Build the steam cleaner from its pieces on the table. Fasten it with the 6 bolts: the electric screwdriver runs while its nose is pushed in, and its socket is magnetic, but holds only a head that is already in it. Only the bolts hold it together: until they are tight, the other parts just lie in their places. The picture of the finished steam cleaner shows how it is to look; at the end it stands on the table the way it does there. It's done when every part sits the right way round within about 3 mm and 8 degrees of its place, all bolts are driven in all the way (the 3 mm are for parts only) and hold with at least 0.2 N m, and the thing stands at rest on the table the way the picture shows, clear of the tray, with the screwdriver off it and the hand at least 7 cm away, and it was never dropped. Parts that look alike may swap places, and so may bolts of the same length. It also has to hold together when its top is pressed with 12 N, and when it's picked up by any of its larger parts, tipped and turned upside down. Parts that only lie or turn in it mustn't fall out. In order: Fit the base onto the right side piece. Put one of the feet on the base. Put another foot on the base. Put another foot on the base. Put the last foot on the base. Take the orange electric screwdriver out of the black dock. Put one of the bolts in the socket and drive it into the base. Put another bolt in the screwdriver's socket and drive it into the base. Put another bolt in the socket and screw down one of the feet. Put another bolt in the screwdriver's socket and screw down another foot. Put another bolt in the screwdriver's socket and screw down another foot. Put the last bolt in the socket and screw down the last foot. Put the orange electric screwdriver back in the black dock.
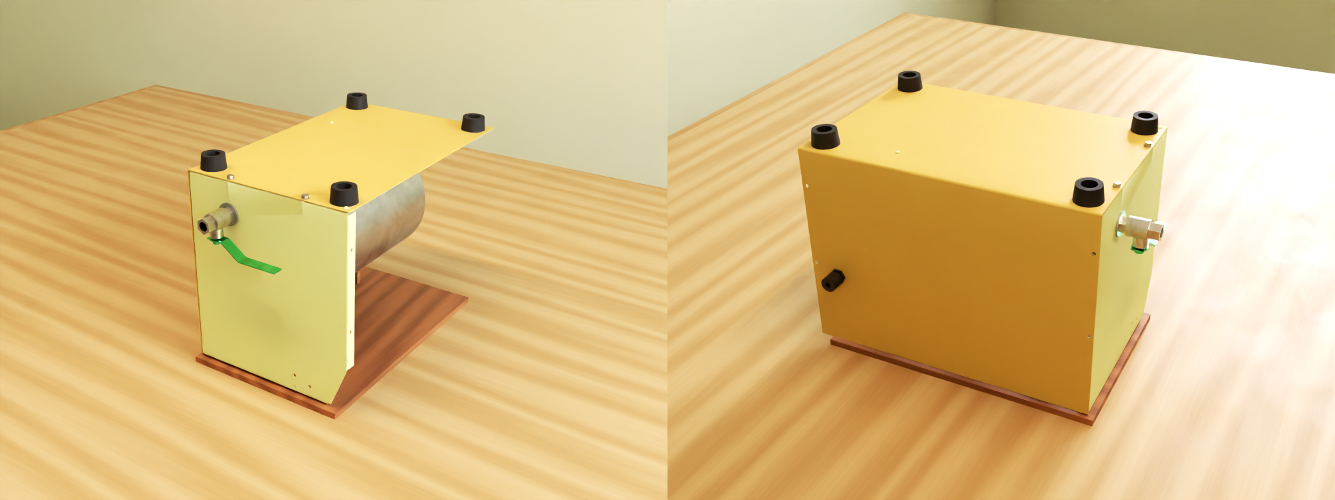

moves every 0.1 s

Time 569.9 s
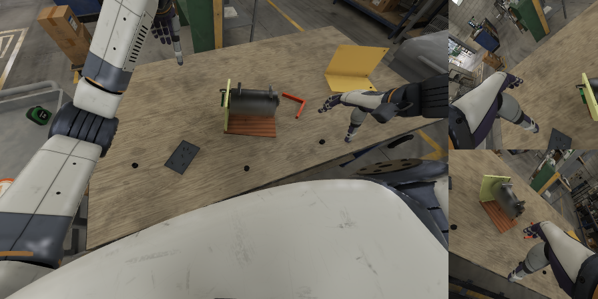C561 R582601327500600500466500594096t515488623i521606624m504606625r487607622l472604602e607489256 L463574374500600499534500406096t515512623i521394624m504394625r487393622l472396602e427575301 E480561

hold
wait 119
R500498500 L500498500
R500491500e500491500 L500491500
R500482500e501482500 L500482500
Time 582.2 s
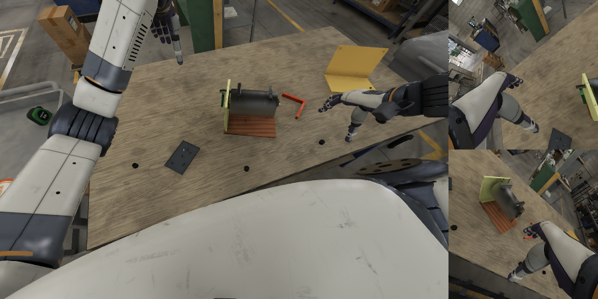C561 R582600327500600500466500594096t515488623i521606624m504606625r487607622l472604602e606490255 L463573374500600499534499406096t515512623i521394624m504394625r487393622l472396602e427576301 E480561

R500475500e502475501 L500475500e500474500
R500474499e502474501 L500474499e500474500
R500476500e502476500 L500476500e500476500
R500482500e503482501 L500482500
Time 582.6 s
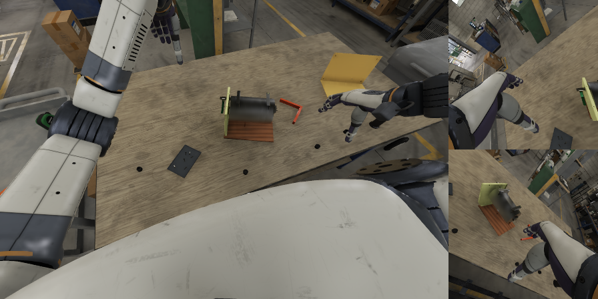C561 R582600327500600500466500594096t515488623i521606624m504606625r487607622l472604602e607490256 L463573374500600500534500406096t515512623i521394624m504394625r487393622l472396602e427575301 E480561

R500491500 L500491500
R500498500 L500498500
hold
hold
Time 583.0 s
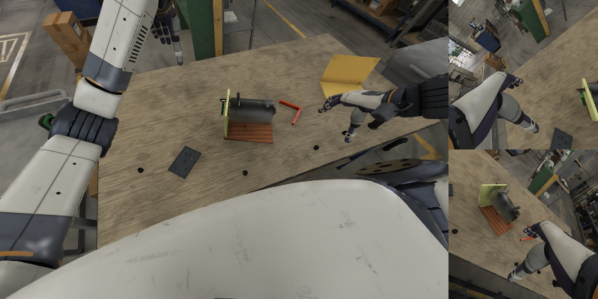C561 R582601327500600500466500594096t515488623i521606624m504606625r487607622l472604602e607489256 L463574374500600499534500406096t515512623i521394624m504394625r487393622l472396602e427575301 E480561

hold
hold
hold
E493499
E471497
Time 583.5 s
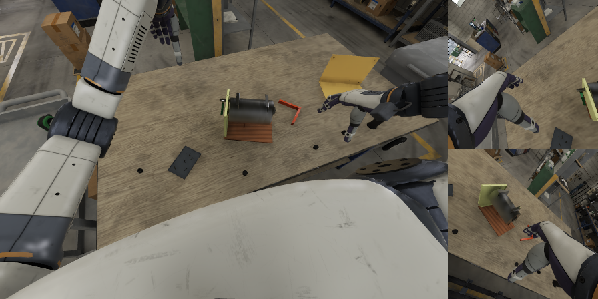C561 R581601328500600500465500594096t515488623i521606624m504606625r487607622l472604602e607489257 L462574374500600499535500407096t515512623i521394624m504394625r487393622l472396602e426575300 E480561

E441493
E416490
E410489
E427491
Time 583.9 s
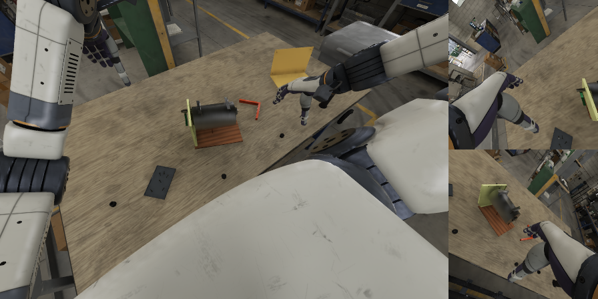C559 R547601349500600500437500578096t515488623i521606624m504606625r487607622l472604602e594490289 L420574354500600500563500422096t515512623i521394624m504394625r487393622l472396602e410575273 E461559

hold
hold
hold
hold
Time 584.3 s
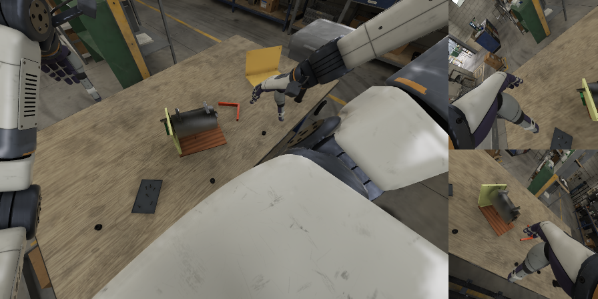C558 R535601353500600500429500571096t515488623i521606624m504606625r487607622l472604602e588490299 L407574345500600500571500430096t515512623i521394624m504394625r487393622l472396602e406575263 E455558

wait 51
E506500
E528500
E561500
E596500
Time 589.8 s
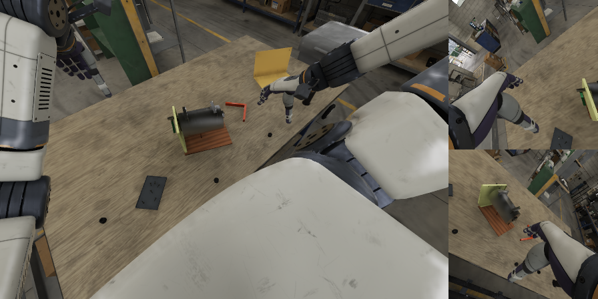C558 R545601349500600500436500577096t515488623i521606624m504606625r487607622l472604602e593490291 L418574352500600500565500424096t515512623i521394624m504394625r487393622l472396602e409575272 E460558

E620500
E628500
E617500
E590500
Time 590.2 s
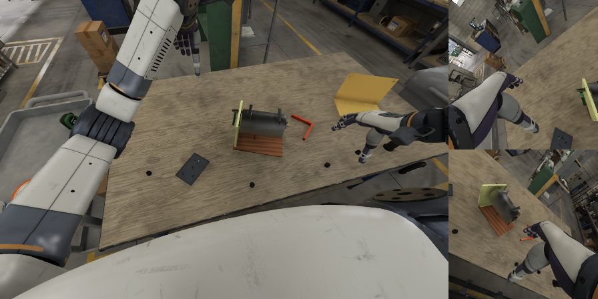C558 R595601313500600500481500598096t515488623i521606624m504606625r487607622l472604602e609490238 L485574377500600499520500402096t515512623i521394624m504394625r487393622l472396602e438575311 E489558

E554500
hold
hold
hold
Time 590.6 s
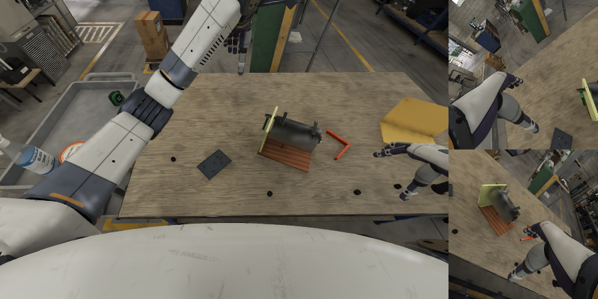C558 R608601294500600500499500600096t515488623i521606624m504606625r487607622l472604602e608490218 L512574378500600500501500400096t515512623i521394624m504394625r487393622l472396602e453575321 E500558

hold
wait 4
B500498499
B500493498
B500487496
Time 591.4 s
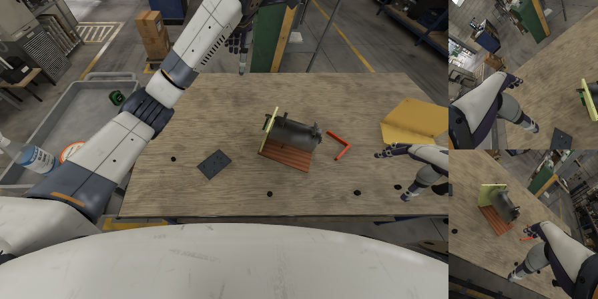C558 R608601294500600500500500600096t515488623i521606624m504606625r487607622l472604602e608490218 L512574378500600500501500400096t515512623i521394624m504394625r487393622l472396602e454575321 E500558

B500481494
B500476492
B501470490
B501464489
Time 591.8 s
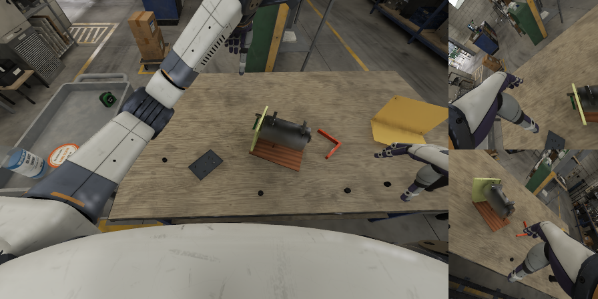C558 R608601294500600500500500600096t515488623i521606624m504606625r487607622l472604602e610490218 L512574378500600500501500400096t515512623i521394624m504394625r487393622l472396602e456575321 E500558

B501459487
B502454485
B502450484
B503445482
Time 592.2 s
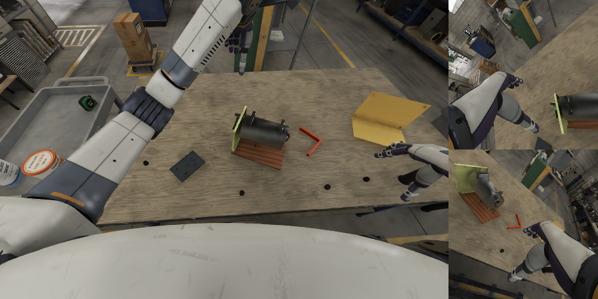C558 R608601294500600500500500600096t515488623i521606624m504606625r487607622l472604602e608490218 L512574378500600499501499400096t515512623i521394624m504394625r487393622l472396602e454575321 E500558

B504440481
B505437480
B507434479
B508431477
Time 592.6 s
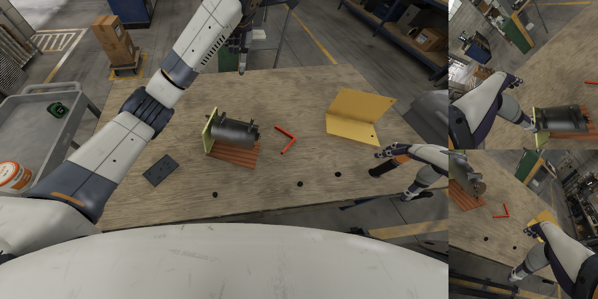C558 R608601294500600500500500600096t515488623i521606624m504606625r487607622l472604602e608490218 L512574378500600500501500400096t515512623i521394624m504394625r487393622l472396602e454575321 E500558

B509429477
B511426477
B512425476
B513424475
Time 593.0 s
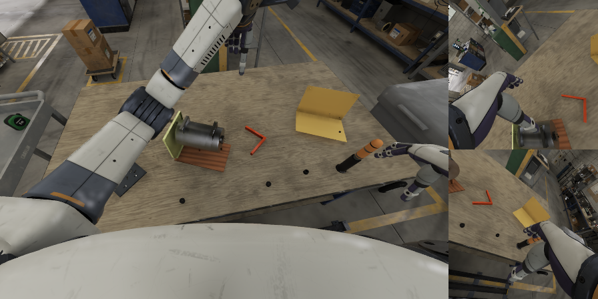C558 R608601294500600500500500600096t515488623i521606624m504606625r487607622l472604602e608490218 L512574378500600499501499400096t515512623i521394624m504394625r487393622l472396602e454575321 E500558

B515424475
B517424476
B518426476
B519426476
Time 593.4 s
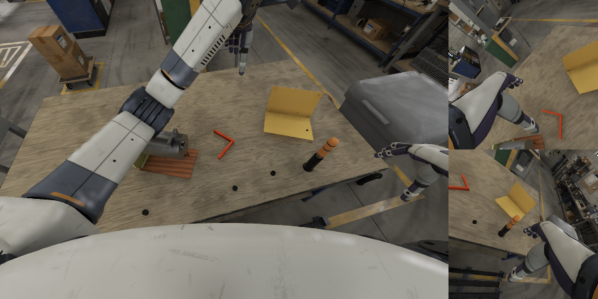C558 R608601294500600500500500600096t515488623i521606624m504606625r487607622l472604602e607490218 L512574378500600499501499400096t515512623i521394624m504394625r487393622l472396602e453575321 E500558

B520428476
B520430477
B521432477
B522435478
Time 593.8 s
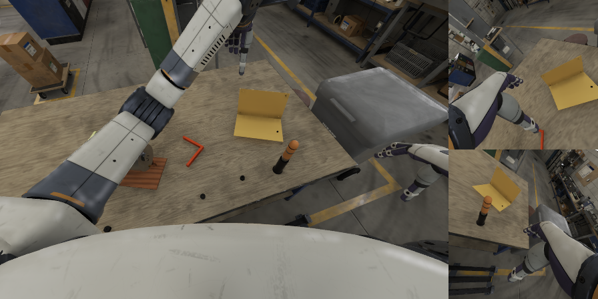C558 R608601294500600500500500600096t515488623i521606624m504606625r487607622l472604602e607490218 L512574378500600499501499400096t515512623i521394624m504394625r487393622l472396602e453575321 E500558

B521439479
B521442480
B521446481
B520451483
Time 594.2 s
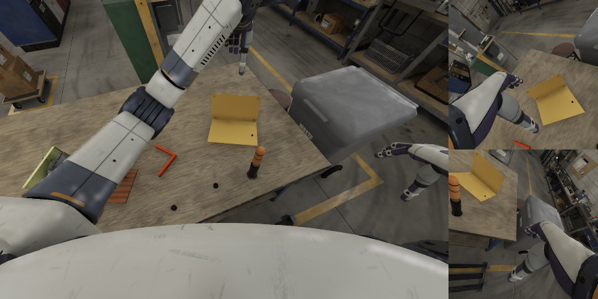C558 R608601294500600500500500600096t515488623i521606624m504606625r487607622l472604602e607490218 L512574378500600499501499400096t515512623i521394624m504394625r487393622l472396602e453575321 E500558

B518456485
B517460486
B516465488
B514469489
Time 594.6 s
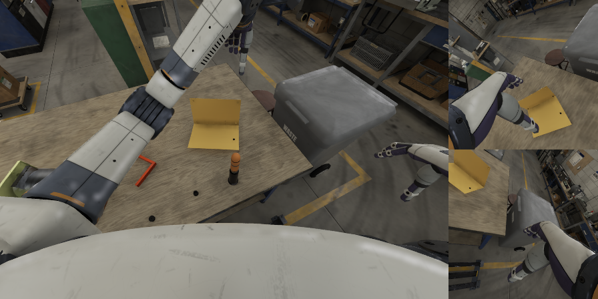C558 R608601294500600500500500600096t515488623i521606624m504606625r487607622l472604602e608490218 L512574378500600499501499400096t515512623i521394624m504394625r487393622l472396602e453575321 E500558

B511475491
B510480492
B507485495
B504490497
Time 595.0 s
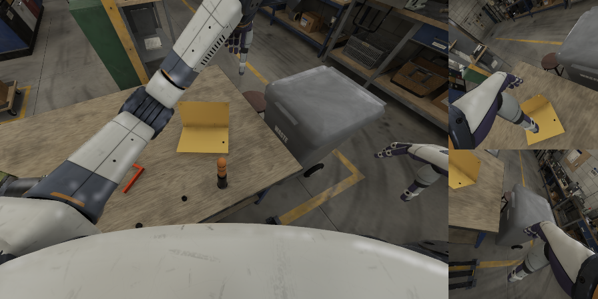C558 R608602294499600500500500600096t515488623i521606624m504606625r487607622l472604602e607490218 L512574378500600499501499400096t515512623i521394624m504394625r487393622l472396602e453575321 E500558

hold
hold
hold
hold
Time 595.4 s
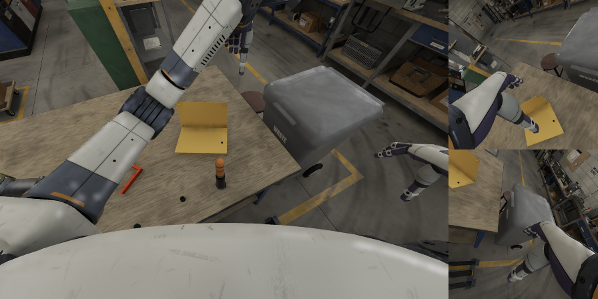C558 R608601294500600500500500600096t515488623i521606624m504606625r487607622l472604602e608490218 L512574378500600500501500400096t515512623i521394624m504394625r487393622l472396602e454575321 E500558

hold
hold
hold
hold
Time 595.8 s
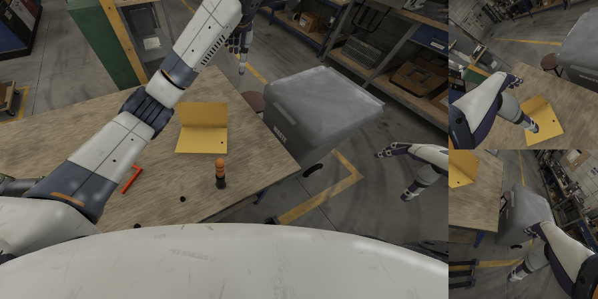C558 R608601294500600500500500600096t515488623i521606624m504606625r487607622l472604602e607490218 L512574378500600500501500400096t515512623i521394624m504394625r487393622l472396602e453575321 E500558

hold
hold
hold
hold
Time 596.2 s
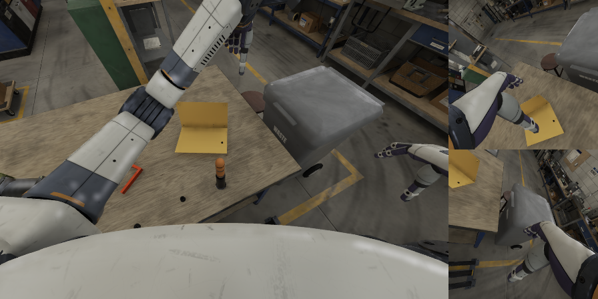C558 R608601294500600500500500600096t515488623i521606624m504606625r487607622l472604602e608490218 L512574378500600500501500400096t515512623i521394624m504394625r487393622l472396602e454575321 E500558

hold
hold
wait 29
Ri501500500r500492501l500499501
Ri502500500m501500500r500462496l502480507
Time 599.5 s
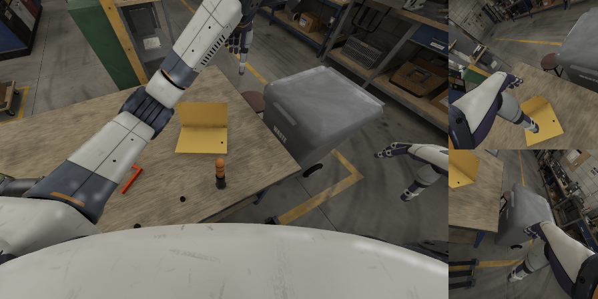C558 R608601294500600500500500600096t515488623i522605624m504606625r487601622l472603603e608490218 L512574378500600500501500400096t515512623i521394624m504394625r487393622l472396602e454575321 E500558

Rm502500500r502437471l505448498
Rr502447450l507438471
Ri501500500r502475452l505460452
Rl502487464
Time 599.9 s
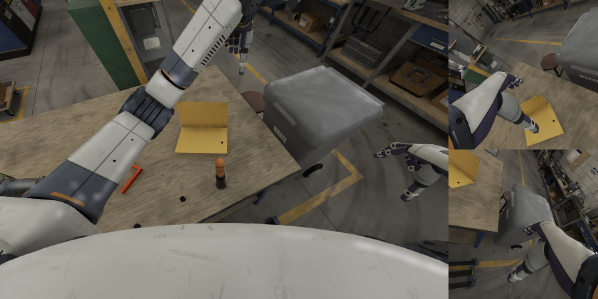C558 R608601294500600500500500600096t515488623i523605624m506606625r489540571l479538569e608490218 L512574378500600500501500400096t515512623i521394624m504394625r487393622l472396602e454575321 E500558

Rr501500492l500500483
Rr501500498
Rr500500498l500501497
Rl501501499
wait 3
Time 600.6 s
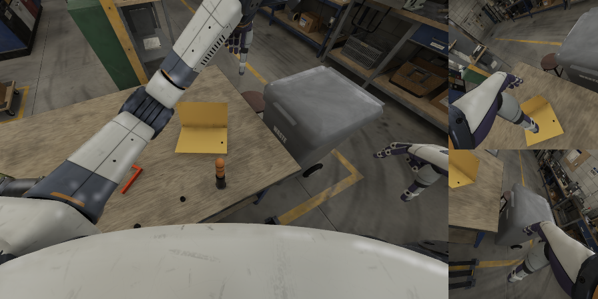C558 R608601294500600500500500600096t515488623i524605624m506606625r490540566l479539560e608490218 L512574378500600500501500400096t515512623i521394624m504394625r487393622l472396602e454575321 E500558

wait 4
Lt500499500i500501500m500501500r500501500l500501500
L496506502t500495501i500502501r500504500l500502501e494501500
L490515506t500481504i500510503m500508500r500507500l500505503e484503501
L482525511t500470504i499517504m500511501r500508500l500506503e471503501
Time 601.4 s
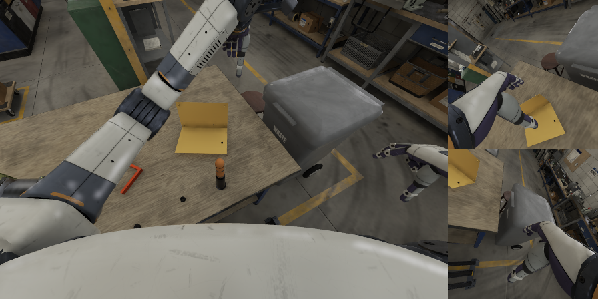C558 R608602294500600500500500600096t515488623i524605624m506606625r490540566l479539560e608490218 L510577379500600500501500400093t515505625i521398625m504396625r488397622l472398603e451576321 E500558

L477532516499501500500t501458500i499523503m500514500r500506500e463501502
L473537520t501473499i500515501m500508500r500504500l500503502e458497501
L472540521t502477495i500513499m500508500r500504500l500502501e464501498
L472539521499500499500t499519498i501497497m500508500r500513500l500510503
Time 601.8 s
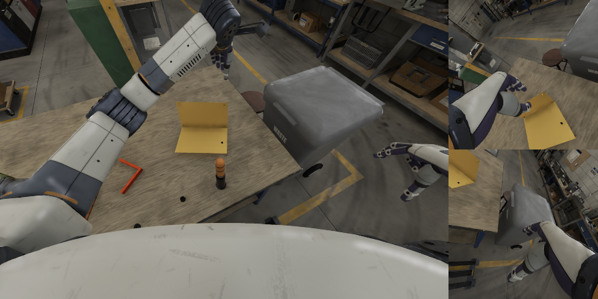C558 R608602294500600500500500600096t515488623i524605624m506606625r490540566l479539560e608490218 L499593387499600498500498400032t517464624i520423628m504411626r488405622l472404607e436576321 E500558

L474540520t499519500i501499498m500510500r500515500l500514503
L473542519499501500500t499516500i500501498m500510500r500515500l500512502
L471542519i500501499m500503499r500504500
L470542520499501500500t500500499i500501499r500504500l500505500
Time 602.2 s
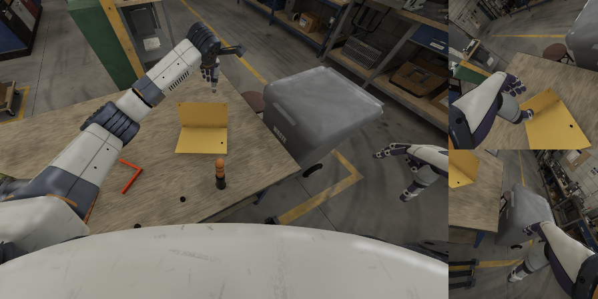C558 R608602294500600500500500600096t515488623i524605624m506606625r490540566l479539560e608490218 L488610394499600497499497400047t515483624i521421625m504421625r488420622l472418609e429583318 E500558

L470541521t500493499i500504500m500502500
L472539520t501486498i500509500m500504500
L475535519500500500500t501479495i500512498m500507499
L479531516t499506501i500498500m500501500e495505497
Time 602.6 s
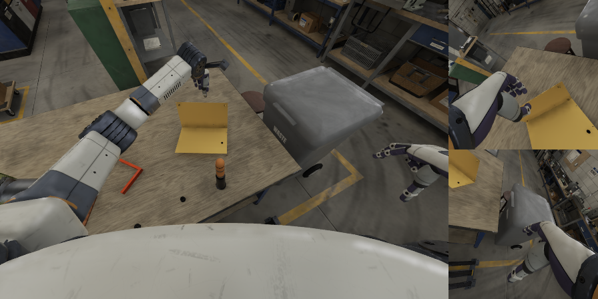C558 R608602294500600500500500600096t515488623i524605624m506606625r490540566l479539560e608490218 L477625402500600495498495400024t516467621i521431624m504425624r488423622l472421609e426588315 E500558

L481528513t499513502
L485522509500500500500
L488517507
L493510505
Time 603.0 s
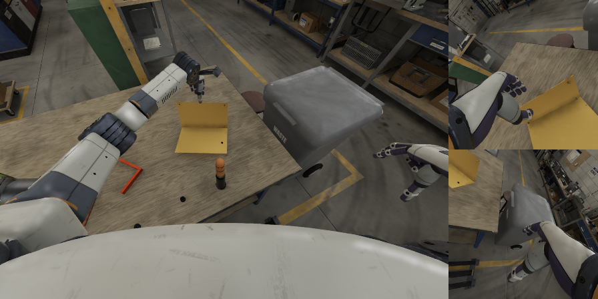C558 R608602294500600500500500600096t515488623i524605624m506606625r490540566l479539560e608490218 L471633406500600495498495400044t515482624i521424625m504424625r488423622l472421609e425589314 E500558

hold
hold
hold
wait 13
R500500502501498500500
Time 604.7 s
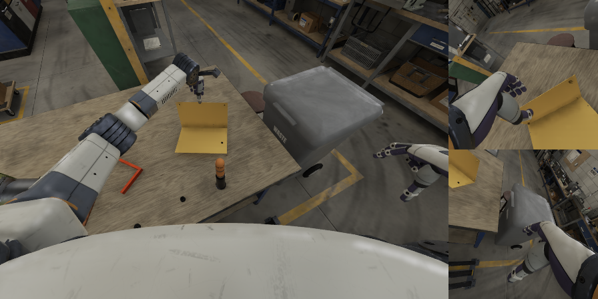C558 R608602294500600500500500600096t515488623i524605624m506606625r490540566l479539560e608490218 L471634406500600495498495400044t515483624i521424625m504424625r488423622l472421609e425590314 E500558

R500501504502495499500
R500502507503492499500
R501503509503489499500
R501504512505486498500
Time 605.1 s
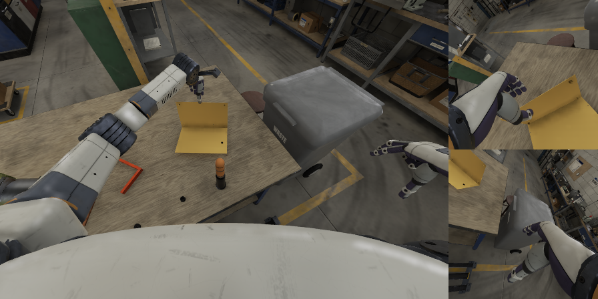C558 R608602297501600504490496599096t515488623i524605624m506606625r490540566l479539560e611493218 L471634406500600495498495400044t515483624i521424625m504424625r488423622l472421609e425590314 E500558

R500505515506482497500
R499506518508479496500
R499507520510476495500
R498508522512474494500
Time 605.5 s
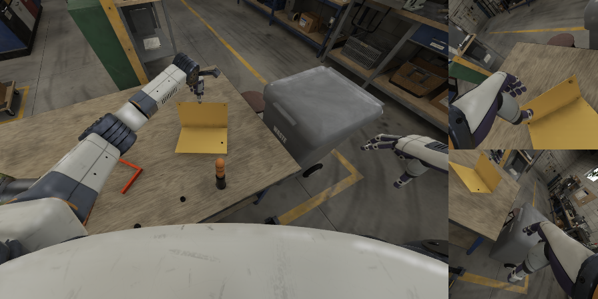C558 R608604304503599515462488592096t515488623i524605624m506606625r490540566l479539560e620502218 L471634406500600495498495400044t515483624i521424625m504424625r488423622l472421609e425590314 E500558

R497509525513472493500
R495511526514471492500
R493513528516469491500
R491515530518467489500
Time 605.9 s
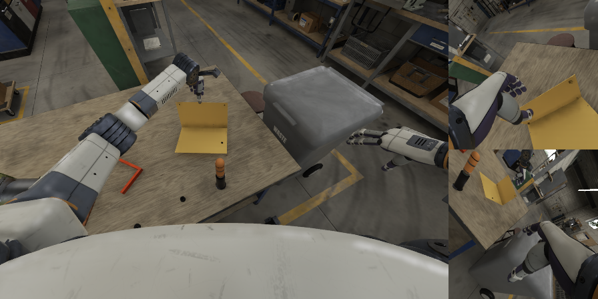C558 R606608313504595532432479570096t515488623i524605624m506606625r490540566l479539560e631518220 L471634406500600495498495400044t515483624i521424625m504424625r488423622l472421609e425590314 E500558

R489516531520466488500
R485517533521464487500
R482518534523464486500
R478519535524463486500
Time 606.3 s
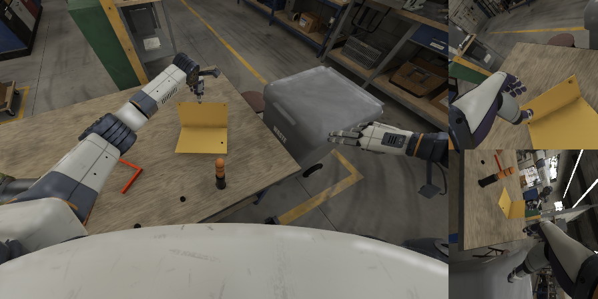C558 R601614327497581558405480523096t515488623i524605624m506606625r490540566l479539560e639537230 L471634406499600495498495400044t515483624i521424625m504424625r488423622l472421609e425590314 E500558

R475520535525463486500
R470520536526462485500
R467519536527463485500
R463519536527462485500e494547548
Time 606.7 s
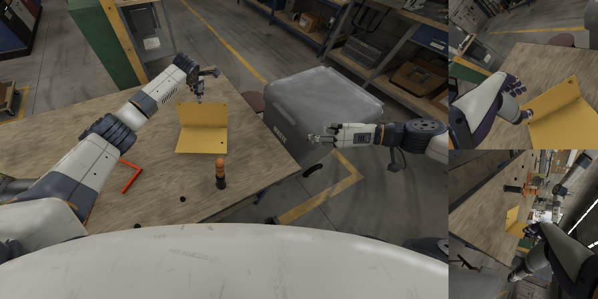C558 R588622343472557578407505463096t515488623i524605624m506606625r490540566l479539560e641557246 L471634406499600495498495400044t515483624i521424625m504424625r488423622l472421609e425590314 E500558

R460518535527462485500
R458515534527463486500
R455515531526463487500
R454513529525463487500e475526553
